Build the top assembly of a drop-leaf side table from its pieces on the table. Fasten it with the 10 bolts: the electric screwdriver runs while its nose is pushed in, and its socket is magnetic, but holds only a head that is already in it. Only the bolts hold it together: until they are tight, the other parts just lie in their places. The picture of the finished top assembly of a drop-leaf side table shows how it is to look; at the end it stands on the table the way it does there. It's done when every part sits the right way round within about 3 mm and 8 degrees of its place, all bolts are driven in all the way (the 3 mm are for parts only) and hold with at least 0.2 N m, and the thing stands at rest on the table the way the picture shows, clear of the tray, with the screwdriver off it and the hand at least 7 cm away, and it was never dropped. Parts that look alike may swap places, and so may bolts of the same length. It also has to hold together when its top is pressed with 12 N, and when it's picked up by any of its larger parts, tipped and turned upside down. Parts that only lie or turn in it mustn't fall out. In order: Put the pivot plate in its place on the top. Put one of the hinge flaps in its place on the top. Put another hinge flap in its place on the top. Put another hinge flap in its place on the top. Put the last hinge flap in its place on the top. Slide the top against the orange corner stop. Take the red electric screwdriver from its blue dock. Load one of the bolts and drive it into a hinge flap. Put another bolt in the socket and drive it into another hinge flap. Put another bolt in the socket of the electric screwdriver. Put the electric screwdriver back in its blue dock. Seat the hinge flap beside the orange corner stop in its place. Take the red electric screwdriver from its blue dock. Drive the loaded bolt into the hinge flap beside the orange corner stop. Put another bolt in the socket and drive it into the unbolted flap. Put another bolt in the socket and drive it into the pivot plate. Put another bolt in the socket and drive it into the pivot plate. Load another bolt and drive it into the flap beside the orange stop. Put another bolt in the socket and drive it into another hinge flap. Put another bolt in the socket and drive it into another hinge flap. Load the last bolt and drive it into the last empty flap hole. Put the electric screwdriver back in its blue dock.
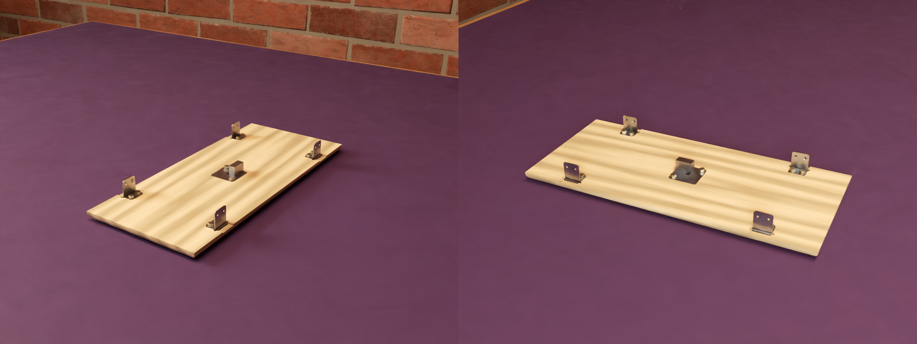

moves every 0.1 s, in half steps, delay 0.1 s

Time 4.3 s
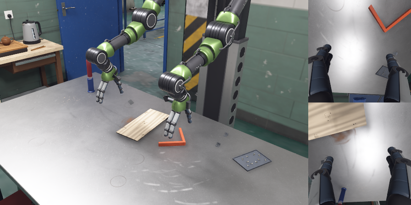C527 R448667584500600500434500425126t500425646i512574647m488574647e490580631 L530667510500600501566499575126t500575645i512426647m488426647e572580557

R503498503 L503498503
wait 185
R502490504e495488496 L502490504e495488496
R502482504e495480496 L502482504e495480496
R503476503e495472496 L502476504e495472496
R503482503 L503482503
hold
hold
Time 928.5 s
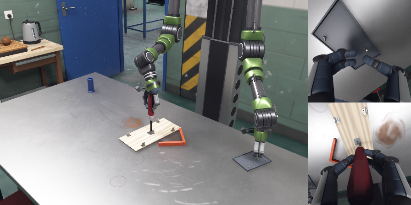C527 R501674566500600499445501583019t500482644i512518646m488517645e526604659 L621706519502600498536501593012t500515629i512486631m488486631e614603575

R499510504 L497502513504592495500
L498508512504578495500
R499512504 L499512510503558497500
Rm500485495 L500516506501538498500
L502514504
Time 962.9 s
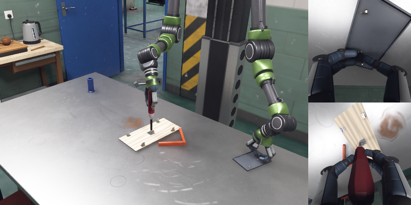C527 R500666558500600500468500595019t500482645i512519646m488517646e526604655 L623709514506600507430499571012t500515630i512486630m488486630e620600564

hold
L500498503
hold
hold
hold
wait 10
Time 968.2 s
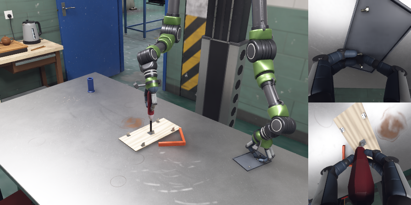C527 R500668558500600500468500595019t500482645i512519646m488517646e526604655 L623712515506600507429499570011t500515629i512486630m488486630e620598561

R500508500
R500504500 Lt500501502i500499501
hold
Lt500501503i500499502
hold
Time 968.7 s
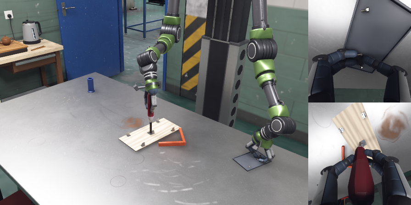C527 R500671558500600500468500595019t500482645i512519646m488517646e525604654 L623712515505600507429499570011t500514628i512486630m488486630e621598560

Lt500502503
Lt500502503i500499502
L502510501
Lt500502504
hold
Lt500503504i500498502
Lt500503504i500498502
hold
Lt500504504
hold
Lt500504505i500498503
hold
hold
Lt500505504
Lt500505504
Li500497502
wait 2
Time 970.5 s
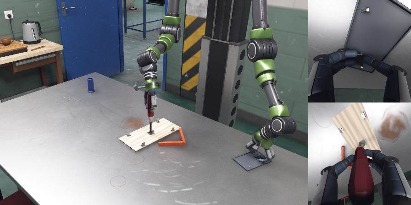C527 R500671558500600500468500595019t500482645i512519646m488517646e525604654 L623712514505600507429498570011t500514629i512486631m488486630e621598560

hold
Lt500505505i500496502
hold
Lt500506505
Li500496502
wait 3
R503498500
R503500500 Lt500507505
R501502498
R501502498
hold
R501500498
hold
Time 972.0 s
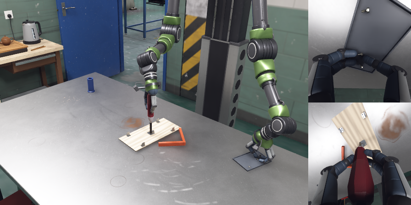C527 R500671558500600500468500595019t500482645i512519646m488517645e525604654 L623712514505600507429498570012t500515629i512486631m488486630e621598559

R503498500
hold
R504498501
hold
R502498501
R500498503
R497498500 Lt500507505
Li500497501
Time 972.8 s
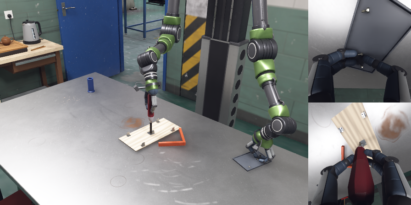C527 R500671558500600500468500595019t500482645i512519646m488517646e525604654 L623712514505600507429498570012t500515629i512486631m488486630e621598559

R498498496
R501498496
R504498495
R507498498 Li500499501
R507498501
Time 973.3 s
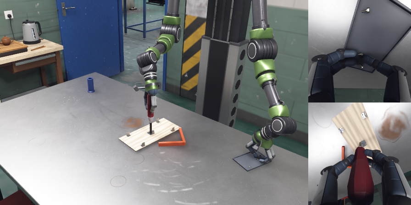C527 R500671557500600500468500595019t500482645i512518646m488517646e525604654 L623712514505600507429498570012t500515629i512485631m488486630e621598559

R505498504
R500498503
Li500500501
hold
hold
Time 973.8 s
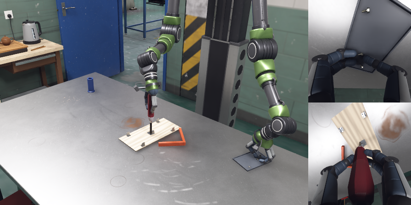C527 R500671558500600500468500595019t500482645i512518646m488517646e525604654 L623712514505600507429498570012t500515629i512485631m488486630e621598559

R500498500 Li500500501
hold
Lt500506505i500500501
hold
hold
Li500501501
hold
hold
hold
hold
hold
Lt500505505i500499500
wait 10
Lt500506505
hold
hold
Lt500502504i500503500m500502500
R503496500 L500508503t500496501i500505500m500505500
